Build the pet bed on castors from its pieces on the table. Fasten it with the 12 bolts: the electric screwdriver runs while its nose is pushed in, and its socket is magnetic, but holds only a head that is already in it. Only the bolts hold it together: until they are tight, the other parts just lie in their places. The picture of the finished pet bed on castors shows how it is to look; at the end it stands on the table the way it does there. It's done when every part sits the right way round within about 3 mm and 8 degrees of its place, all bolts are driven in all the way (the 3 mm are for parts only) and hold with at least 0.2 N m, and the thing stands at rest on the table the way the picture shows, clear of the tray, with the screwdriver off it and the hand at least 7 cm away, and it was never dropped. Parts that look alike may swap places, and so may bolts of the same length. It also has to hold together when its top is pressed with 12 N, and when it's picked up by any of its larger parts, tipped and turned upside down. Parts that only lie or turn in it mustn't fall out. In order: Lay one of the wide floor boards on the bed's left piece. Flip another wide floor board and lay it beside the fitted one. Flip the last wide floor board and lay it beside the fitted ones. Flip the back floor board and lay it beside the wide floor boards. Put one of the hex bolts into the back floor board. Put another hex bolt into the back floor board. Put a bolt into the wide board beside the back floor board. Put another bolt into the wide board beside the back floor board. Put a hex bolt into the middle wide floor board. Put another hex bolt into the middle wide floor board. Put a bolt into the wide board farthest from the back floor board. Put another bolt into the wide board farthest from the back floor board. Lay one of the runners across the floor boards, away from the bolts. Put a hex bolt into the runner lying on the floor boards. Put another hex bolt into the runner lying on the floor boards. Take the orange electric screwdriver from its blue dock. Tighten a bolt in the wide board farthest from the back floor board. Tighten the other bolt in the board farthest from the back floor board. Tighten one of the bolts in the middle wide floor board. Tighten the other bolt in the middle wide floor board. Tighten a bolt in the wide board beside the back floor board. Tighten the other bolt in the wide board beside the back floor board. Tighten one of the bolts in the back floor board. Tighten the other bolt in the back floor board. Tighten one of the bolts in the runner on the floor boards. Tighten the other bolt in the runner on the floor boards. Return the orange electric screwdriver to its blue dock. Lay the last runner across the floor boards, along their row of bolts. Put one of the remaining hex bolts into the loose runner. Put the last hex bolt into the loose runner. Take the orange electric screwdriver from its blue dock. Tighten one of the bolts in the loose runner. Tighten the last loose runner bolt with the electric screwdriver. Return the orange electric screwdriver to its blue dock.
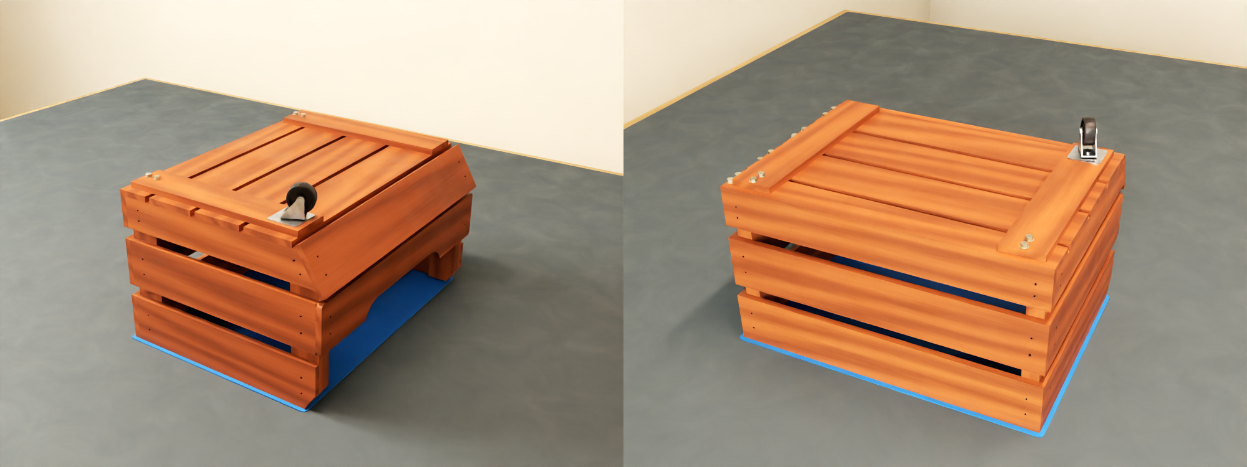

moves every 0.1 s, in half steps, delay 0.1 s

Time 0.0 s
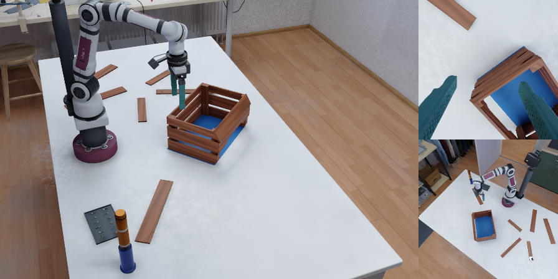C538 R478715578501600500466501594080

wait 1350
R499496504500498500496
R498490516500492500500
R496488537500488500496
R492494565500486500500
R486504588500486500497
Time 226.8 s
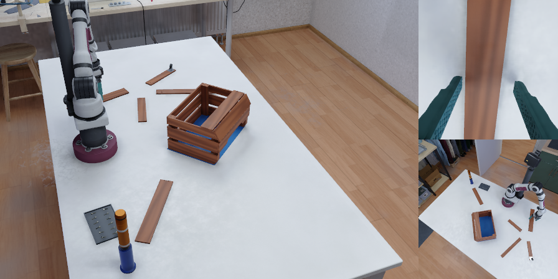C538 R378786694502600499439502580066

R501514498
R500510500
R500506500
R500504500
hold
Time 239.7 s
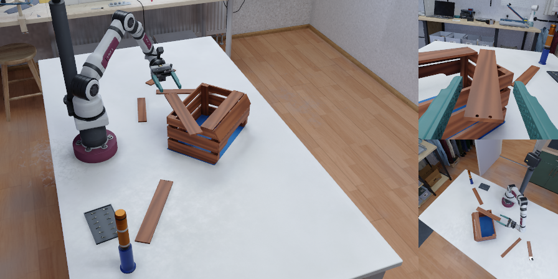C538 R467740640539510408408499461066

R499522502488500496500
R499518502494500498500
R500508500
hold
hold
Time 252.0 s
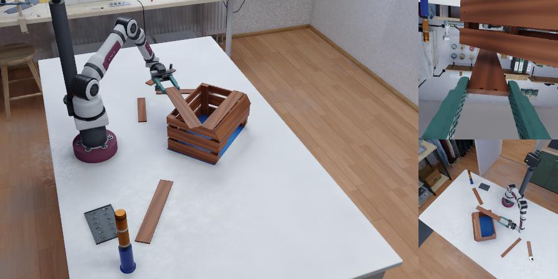C538 R468744641538499408592501538049

R500528500
R500520500
R500510500
hold
hold
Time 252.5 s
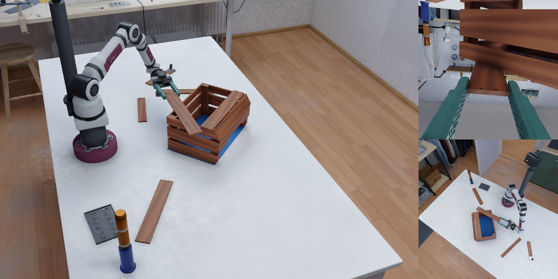C538 R468749641538499407593500538049

R500500500
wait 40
R500500500500500500514
R500500500500500500511
hold
hold
R500498500
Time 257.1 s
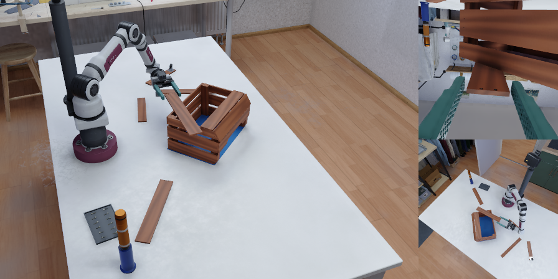C538 R468749641538499407593500538060

R500482500
R500468500504500501500
R501468498515500507500
R502478494525500510506
R503486487533500513500
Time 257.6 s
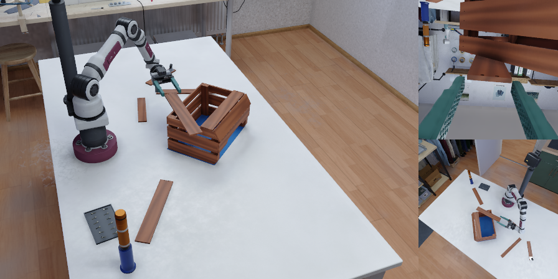C538 R468745641538504408593500538060

R505490481536500513500
R509492476537500514500
R510492472537500514500
R512490469537502514500
R513490467537502514500
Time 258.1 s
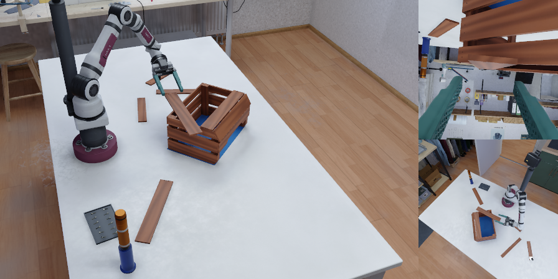C538 R470742636536537414592500538066

R516492464537500517500
R516492461537500517500
R514490460537500514500
R514490460536500513500
R514492460537500514500
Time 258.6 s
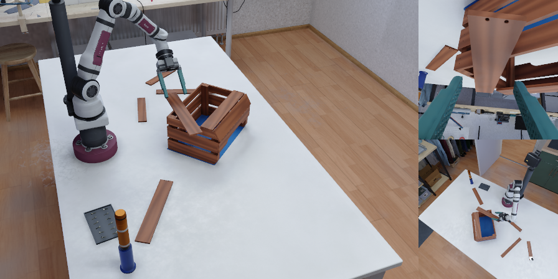C538 R474740626527568432592501538066

R513494462536500516500
R513496464536500516500
R512498469536500513500
R512498472536500513500
R510500475537500514500
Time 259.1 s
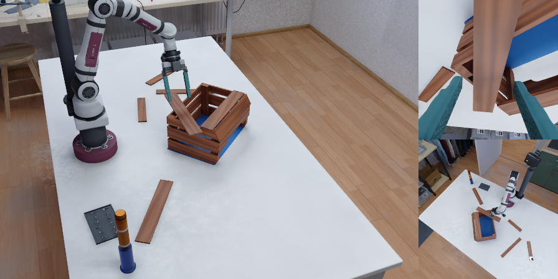C538 R478738616516591461592500539066

R508502481536500516500
R504504485534500515500
R502508491533500513500
R501510496531500512500
R500518500521500509500
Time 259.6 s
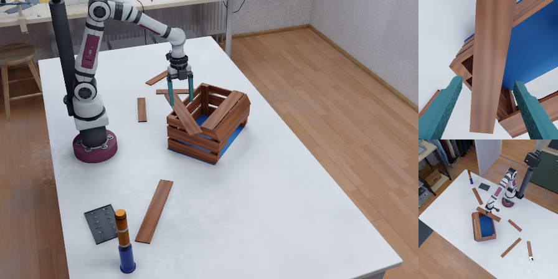C538 R480739612504599489592501539066

R500524500509500505500
R499518502
hold
R500500500
hold
